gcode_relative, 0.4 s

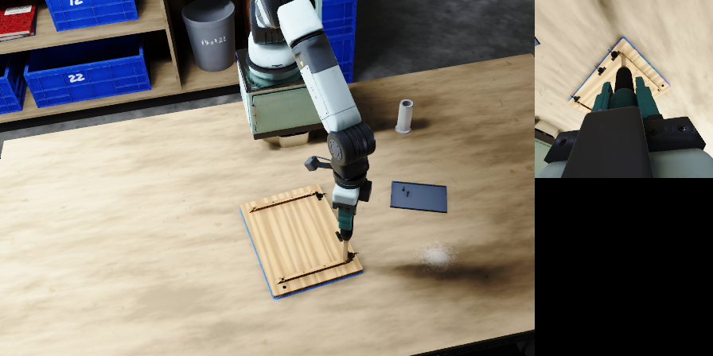R 549 24 184, 0 0 -100, 87 -49 0, 36. Camera 1352 -247 1173, -70 9 -71, 18 98 -6

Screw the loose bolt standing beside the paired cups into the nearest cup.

G91 G1 X-0.3 Y-0.2 Z13.7 A0.0 B0.0 C2.8 S25.9
